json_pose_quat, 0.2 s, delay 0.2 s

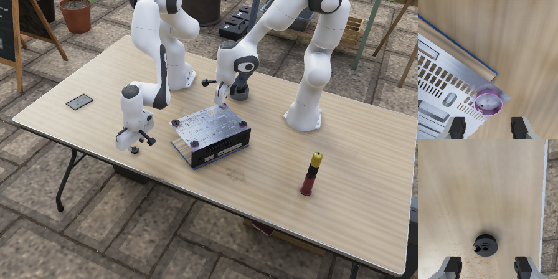R 624 -240 58, 0 0 -100, 98 -17 0, 56. L 259 9 149, 0 0 -100, -99 -11 0, 48. Camera 1611 505 1215, -68 -28 -68, -42 91 5
{"right": {"position": [0.624, -0.240, 0.058], "rotation": [0.001, 0.766, 0.643, 0.000], "gripper": 0.056}, "left": {"position": [0.259, 0.009, 0.149], "rotation": [0.001, -0.743, 0.669, 0.000], "gripper": 0.048}}

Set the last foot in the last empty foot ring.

{"left": {"position": [0.259, 0.008, 0.161], "rotation": [0.001, -0.743, 0.669, 0.001]}}
